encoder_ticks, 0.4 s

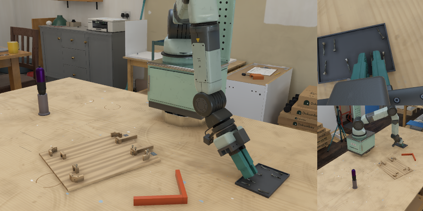R joints -36 62 8 115 -38 -34 -6, 309 385 30, 9 65 -76, 99 -13 0, 12. Camera 1094 613 485, -78 -53 -33, -57 82 2
1640,2756,2142,3356,1615,1664,1982,12

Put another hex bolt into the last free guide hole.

1643,2772,2138,3354,1616,1637,1971,12
